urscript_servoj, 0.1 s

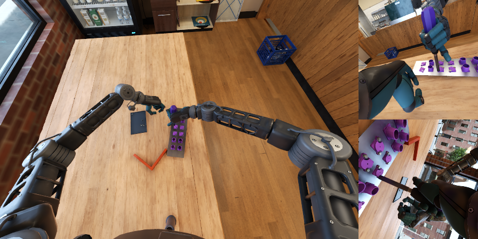R joints 74 27 -105 86 -5 27 -7, 528 108 130, 58 75 -33, -79 61 -3, 0, tips 66 95 79, 21 30 72, 5 27 64, -12 29 63. L joints 41 44 -50 87 88 -64 -30, 537 175 61, -22 -14 -97, -53 85 0, 3, tips 18 -34 107, 18 -60 108, 7 -43 75, -10 -40 66. Torso joints 325. Base. Head 7 66. Camera 220 7 706, 41 5 -91, 12 -99 0
servoj([1.3000, 0.4778, -1.8260, 1.5071, -0.0825, 0.4637, -0.1254]) # right
rq_move(255) # right
set_thumb([0.066, 0.095, 0.079]) # right
set_index([0.021, 0.030, 0.072]) # right
set_middle([0.005, 0.027, 0.064]) # right
set_ring([-0.012, 0.029, 0.063]) # right
servoj([0.7200, 0.7621, -0.8676, 1.5114, 1.5342, -1.1108, -0.5203]) # left
rq_move(247) # left
set_thumb([0.018, -0.034, 0.107]) # left
set_index([0.018, -0.060, 0.108]) # left
set_middle([0.007, -0.043, 0.075]) # left
set_ring([-0.010, -0.040, 0.066]) # left
set_torso([0.325])
set_base([0.000, 0.000, 0.0000])
set_head([0.1225, 1.1442])

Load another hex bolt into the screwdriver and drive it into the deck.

servoj([1.2751, 0.4778, -1.8105, 1.4977, -0.0856, 0.4680, -0.1536]) # right
set_thumb([0.064, 0.096, 0.079]) # right
set_index([0.021, 0.030, 0.067]) # right
set_middle([0.005, 0.030, 0.060]) # right
set_ring([-0.012, 0.032, 0.058]) # right
servoj([0.7198, 0.7631, -0.8674, 1.5130, 1.5344, -1.1111, -0.5193]) # left
set_middle([0.007, -0.043, 0.074]) # left
set_base([0.000, 0.000, 0.0001])
